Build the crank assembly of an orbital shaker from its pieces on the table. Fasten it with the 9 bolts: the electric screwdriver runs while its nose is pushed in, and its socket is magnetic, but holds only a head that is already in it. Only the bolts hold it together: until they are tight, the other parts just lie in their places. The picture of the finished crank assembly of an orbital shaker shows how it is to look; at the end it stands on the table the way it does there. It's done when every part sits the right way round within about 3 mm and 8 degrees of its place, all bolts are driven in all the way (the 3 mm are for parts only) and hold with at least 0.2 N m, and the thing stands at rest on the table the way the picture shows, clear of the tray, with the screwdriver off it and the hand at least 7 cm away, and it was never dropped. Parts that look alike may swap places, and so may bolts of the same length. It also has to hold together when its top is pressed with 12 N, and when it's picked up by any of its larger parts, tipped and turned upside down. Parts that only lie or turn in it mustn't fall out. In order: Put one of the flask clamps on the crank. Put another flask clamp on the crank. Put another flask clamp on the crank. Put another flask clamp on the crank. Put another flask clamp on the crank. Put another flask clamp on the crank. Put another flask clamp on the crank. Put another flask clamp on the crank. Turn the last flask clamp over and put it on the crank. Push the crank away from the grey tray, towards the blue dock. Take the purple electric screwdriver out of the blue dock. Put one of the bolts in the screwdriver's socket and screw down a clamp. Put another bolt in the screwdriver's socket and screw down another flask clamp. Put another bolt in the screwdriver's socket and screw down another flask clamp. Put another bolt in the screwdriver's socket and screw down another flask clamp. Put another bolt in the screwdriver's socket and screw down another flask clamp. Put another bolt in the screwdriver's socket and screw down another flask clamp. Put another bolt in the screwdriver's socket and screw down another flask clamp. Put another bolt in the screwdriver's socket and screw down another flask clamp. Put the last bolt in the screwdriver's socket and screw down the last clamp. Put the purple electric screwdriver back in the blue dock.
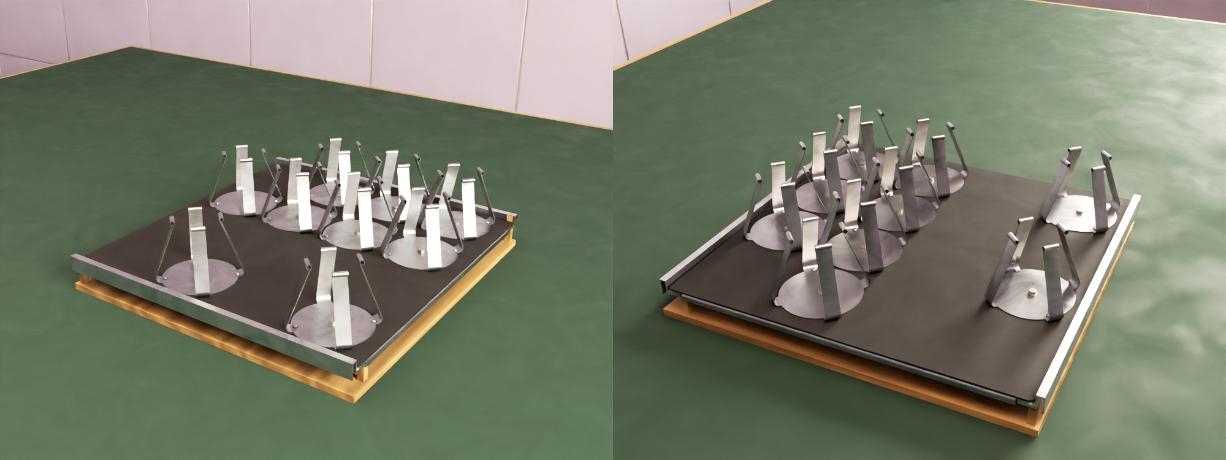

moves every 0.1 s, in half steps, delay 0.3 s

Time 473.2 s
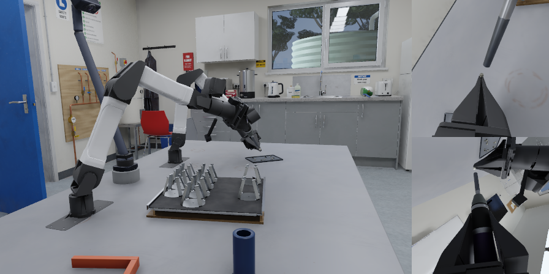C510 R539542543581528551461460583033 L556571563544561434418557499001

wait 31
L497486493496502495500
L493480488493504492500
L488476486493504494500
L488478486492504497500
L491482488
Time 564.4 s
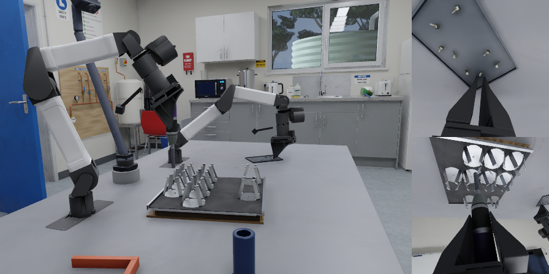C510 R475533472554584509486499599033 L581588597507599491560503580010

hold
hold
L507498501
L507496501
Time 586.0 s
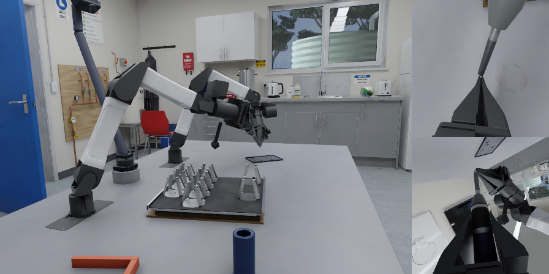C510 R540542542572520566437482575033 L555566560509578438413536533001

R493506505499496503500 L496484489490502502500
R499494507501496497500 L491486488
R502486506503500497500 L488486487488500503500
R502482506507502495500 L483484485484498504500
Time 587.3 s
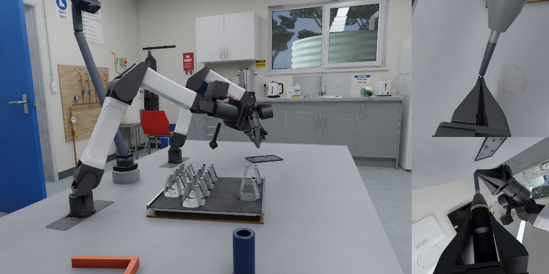C510 R539544543573523565439478576033 L554567560514575435412539527001

hold
hold
hold
hold
L500490494496500500500
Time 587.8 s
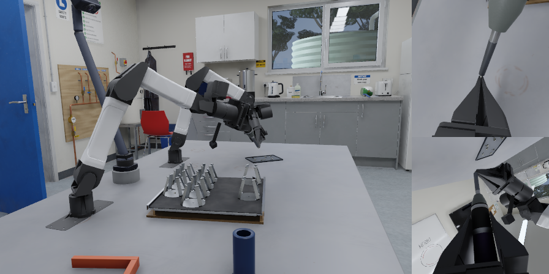C510 R540543543574523564441477577033 L554567560516575435412541525001

hold
hold
hold
R512458504510502487500
hold
hold
R511458506
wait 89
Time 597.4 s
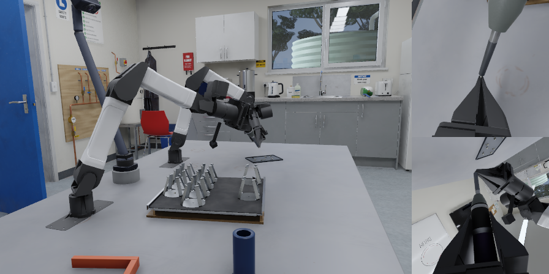C510 R540543543574522563441477577033 L554566560516574435412541525001

hold
L498492494496500500515
hold
hold
L499494496
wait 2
L501496497
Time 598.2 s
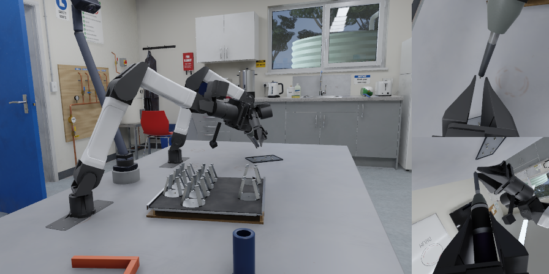C510 R540543543574522563441477577033 L554566560516574435412541525016

R509458505 L503502503500500500500
R509456505 L506510510503500501500
R504454500 L510518520
R498452494508500488500 L516524528504500500500
R484444481506502493500 L514514529
R470440469502504499500 L512494525506502498500
R453442448496510512500 L507466517
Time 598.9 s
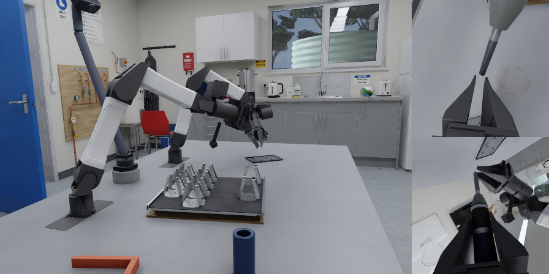C510 R540543542574522563441477577033 L555568561516574435412541524016

R439454428489518526500 L499442509502502499500
R421472411481524538500 L493424503501504502500
R405490402475528545500 L487412501503506501494
R391500395472530548500 L478430504510520494500
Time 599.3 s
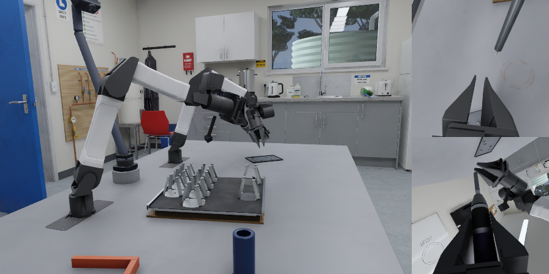C510 R535536538575524562442477578033 L558566565518575436413542525016

R383504392470530549500 L466462512520536485500
R380506389469530547500 L453502523529560471500
R377504388470528542500 L449532533538582455500
R373504387469528541500 L448554542544600444500
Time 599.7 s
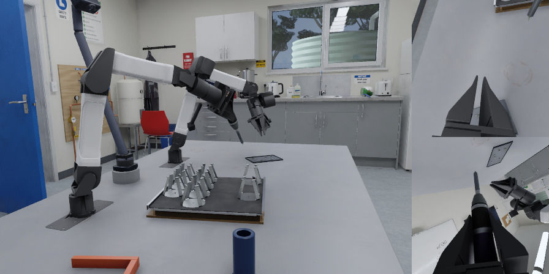C510 R522532525574544550456476586033 L559554565519575436416546528010

R371504388470526538500 L452568552548614438500
R372502390469524536500 L463570562547622436500
R374500391470524533500 L473570573548628438500
R387504401471520529500 L483566582547632440500
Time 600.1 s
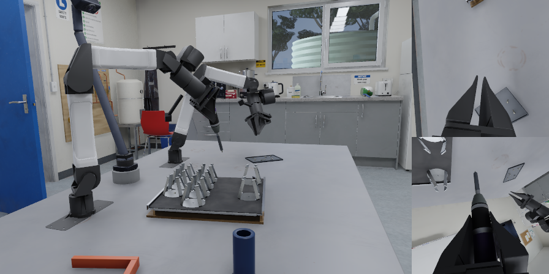C510 R505532510569564534470482594033 L553556568514581443440553560010

R402510412476518525500 L492558583546636443500
R428524434481516516500 L501552584544638448500
R456538455 L509548582543640452500
R480548476 L518542581541642458500
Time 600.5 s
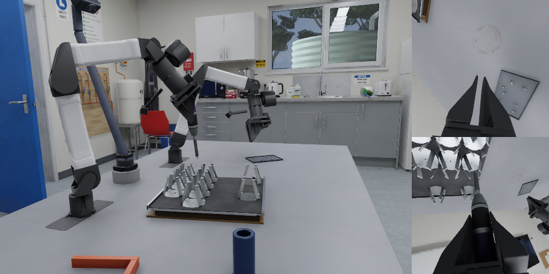C510 R487532496560578519481490598033 L549565576509588454497546589010

R498552490 L523534579541644462500
R511546500 L528530575539646469500
R519534505 L530526570538644476500
R523520510 L530528559534628482500
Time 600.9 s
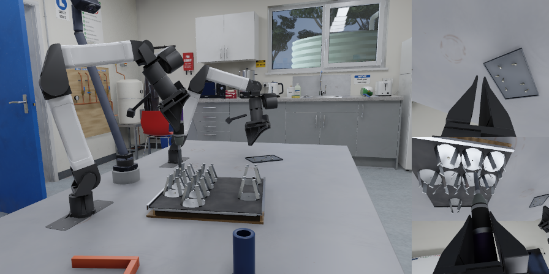C510 R478539489553584510486497599033 L550571586505594467559524577010

R525508509 L532530548529606486500
L526534533520576490500
R523492508504504488500 L521538520
L513540512
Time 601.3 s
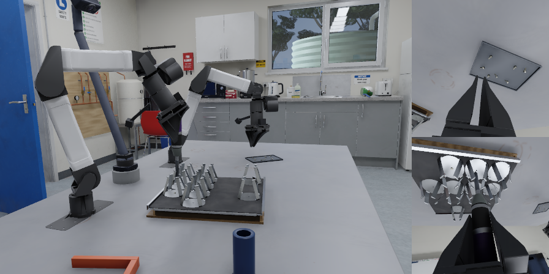C510 R477546488552585509486498599033 L554575594501598481595505531010

L509538507
L508534503
L512528502
hold
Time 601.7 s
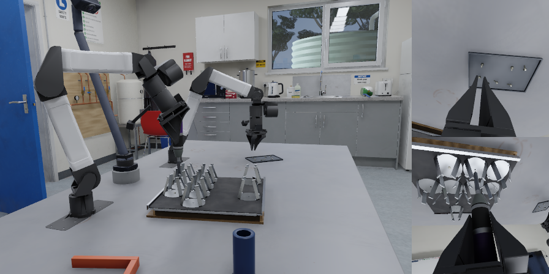C510 R478547489553584510486497599033 L555581597499599487600502507010

L512512502
hold
hold
hold
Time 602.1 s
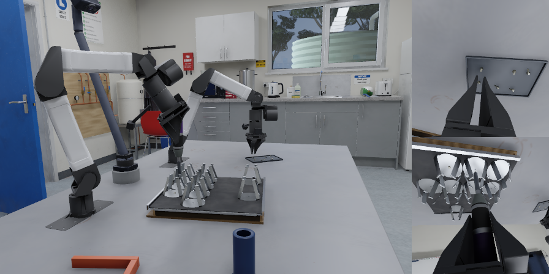C510 R478547489553584509486497599033 L556584597499599487600501506010

hold
hold
hold
hold
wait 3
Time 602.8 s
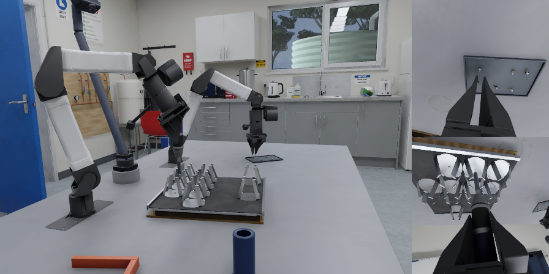C510 R478547489553584509486497599033 L556585597500599487600500505010

hold
hold
hold
hold
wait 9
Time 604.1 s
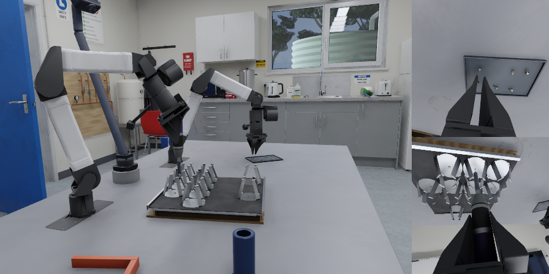C510 R478547489553584509486497599033 L556585597500599487600500505010

hold
hold
hold
hold
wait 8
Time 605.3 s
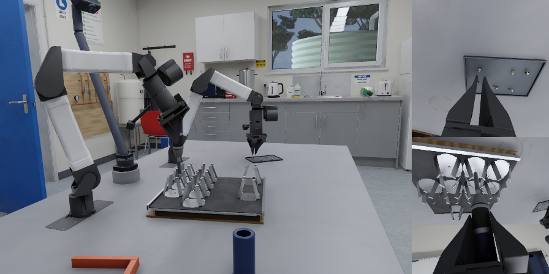C510 R478547489553584509486497599033 L556585597500599487600500505010

hold
hold
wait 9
R519494503 L503502501
R521498504
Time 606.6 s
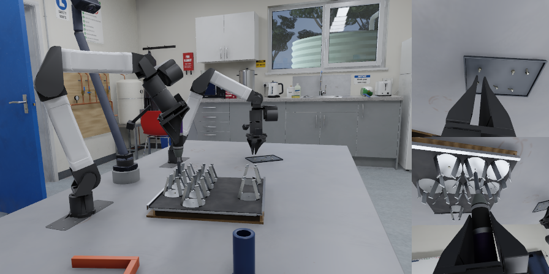C510 R478547489553584509486497599033 L556585597500599487600500505010

R522502506
R525504507
R525504507
R523504508
R521502509
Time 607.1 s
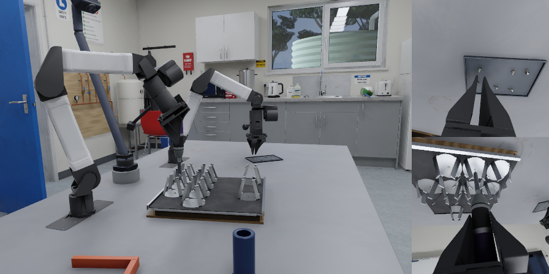C510 R478548489553584509487498599033 L556585597500599487600500505010

hold
hold
hold
hold
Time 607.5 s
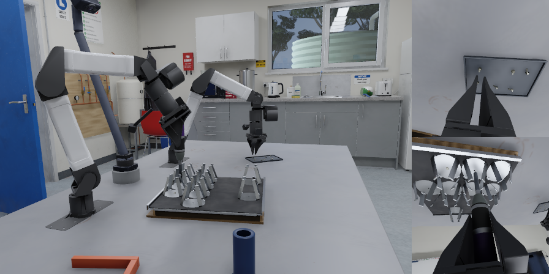C510 R479550489553584509487498599033 L556585597500599487600500505010

hold
hold
hold
hold
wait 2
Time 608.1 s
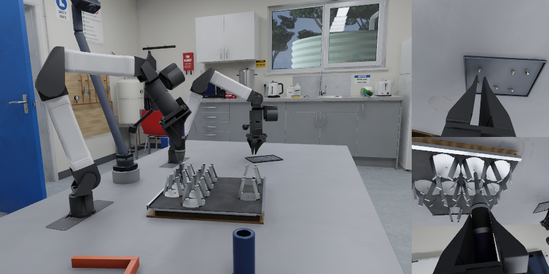C510 R479550489554584510486497599033 L556585597500599487600500505010

hold
hold
hold
hold
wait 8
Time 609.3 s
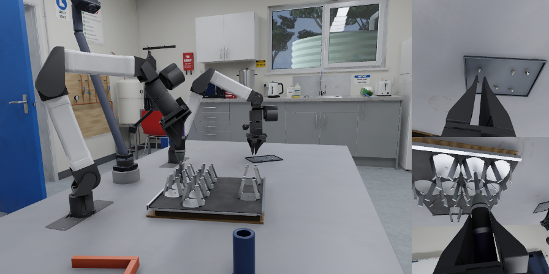C510 R479550489553584509487497599033 L556585597500599487600500505010

R516492502
R514494499
hold
R514494499
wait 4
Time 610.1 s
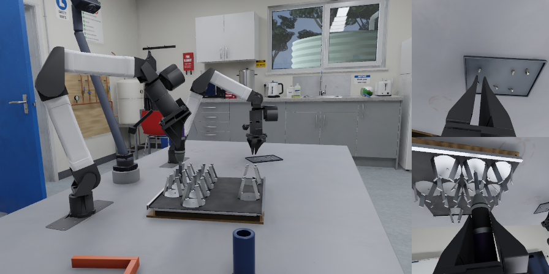C510 R479550489553584509487498599033 L556585597500599487600501505010

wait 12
R515490505
hold
L503502501502502499500
hold
hold
R514494503
R514496503
R514498503
R514498503
R515496505
hold
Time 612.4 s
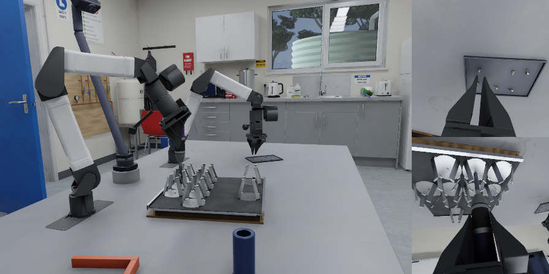C510 R479551488553584509487497599033 L556585597500599487600501505010

R515494505
hold
hold
hold
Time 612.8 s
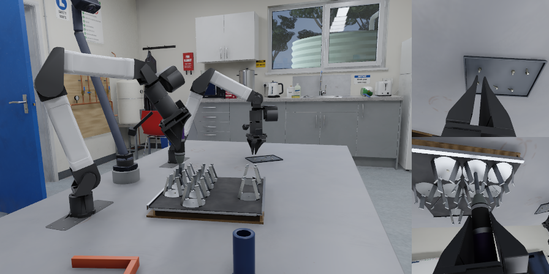C510 R479552488554584509487497599033 L556585597500599487600501505010

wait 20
R514494503501500493500
R507500501501500497500
R501504497498500501500
R494508496497500503500
R487512494496500506500
R484516491495500509500
R483516490
R483516490495500509500
hold
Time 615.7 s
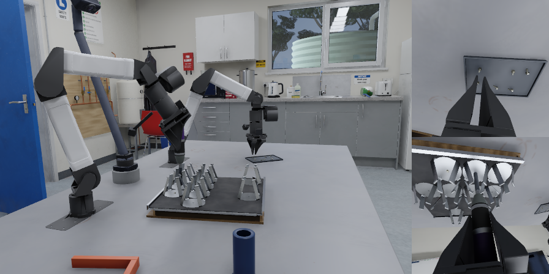C510 R478552489553584509487497599033 L556585597500599487600501505010

R483514490
hold
hold
R483514490
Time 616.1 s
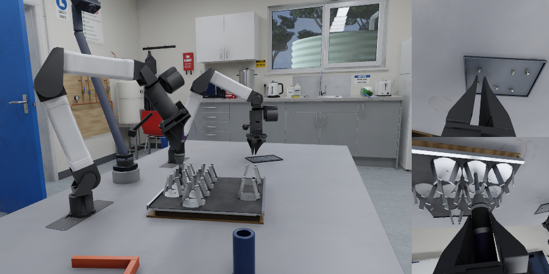C510 R478553489553584509487497599033 L556585597500599487600501505010

hold
hold
hold
R483514490
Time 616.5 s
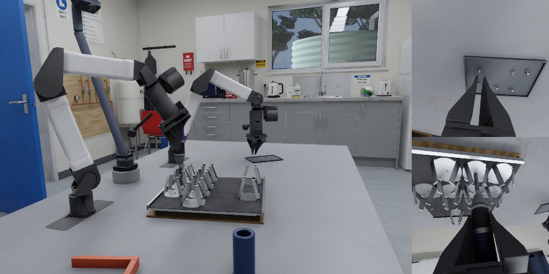C510 R478553489553584509487497599033 L556585597500599487600501505010

hold
hold
hold
hold
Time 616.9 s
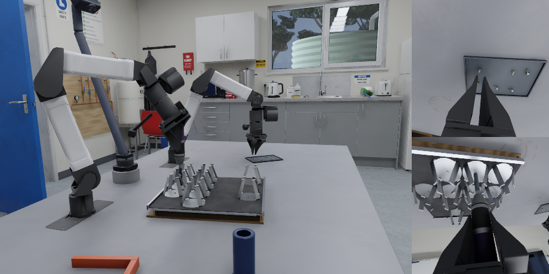C510 R478553489553584509487497599033 L556585597500599487600501505010

hold
R483514490
hold
hold
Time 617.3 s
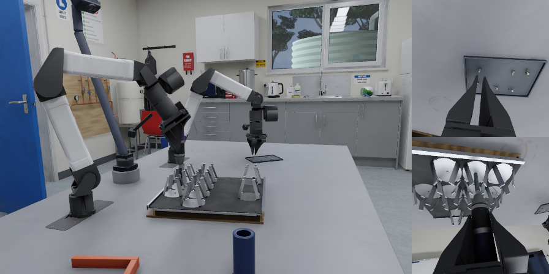C510 R478553489553584509487497599033 L556585597500599487600501505010

hold
hold
R482514488
hold
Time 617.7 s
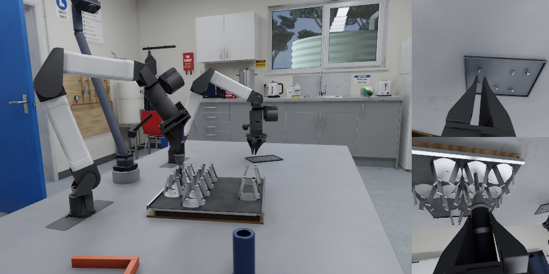C510 R478553489553584509487497599033 L556585597500599487600501505010

hold
hold
hold
hold
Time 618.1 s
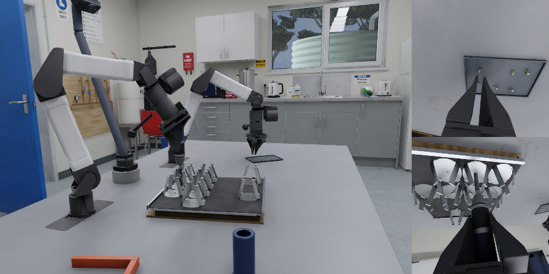C510 R478553488553584509487497599033 L556585597500599487600501505010

R483514490
hold
hold
hold
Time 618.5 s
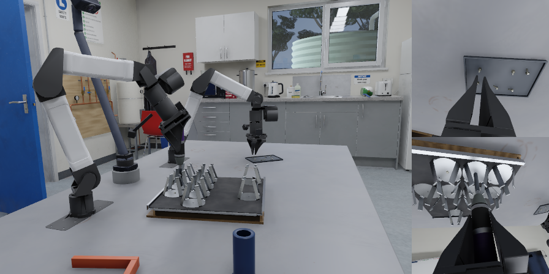C510 R478553488553584510486498599033 L556585597500599487600501505010

hold
hold
hold
hold
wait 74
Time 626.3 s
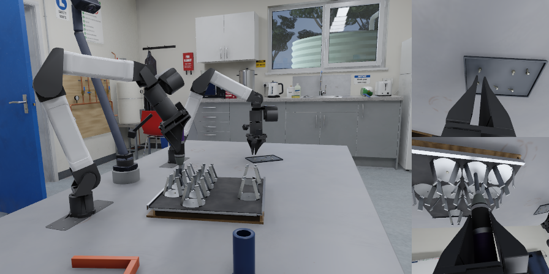C510 R478554488553584510486498599033 L556585597500599487600501505010

hold
hold
hold
hold
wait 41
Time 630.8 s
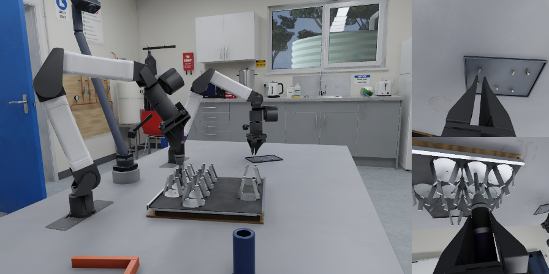C510 R478554488553584510486498599033 L556585597500599487600501505010

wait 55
R488508492496502506500 L503506501
R493504494497504503500 L500512500
R501496497497504499500 L500518500
R508490499500506496500 L500520500
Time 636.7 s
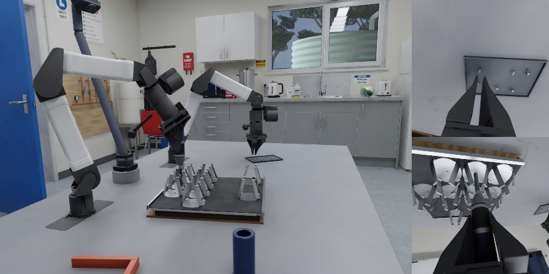C510 R478554488553584510486498599033 L556585597500599487600501505010

R515484500501506493500 L503516501
R520482501503506490500
R516478502
R512474502501504493500
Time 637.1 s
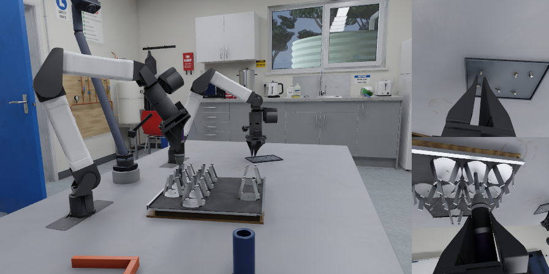C510 R478553489554584510486497599033 L555587597499599487600501505010

R510462503500504496500
R510450503 L503504501
R504442500
R500436496
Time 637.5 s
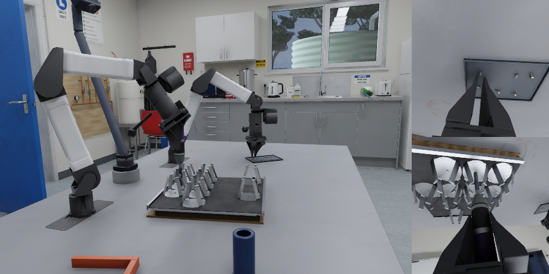C510 R479551489554583510487497599033 L556588597500599487600500505010

R500432494497502499500
R497432493
R497442493
R495456493
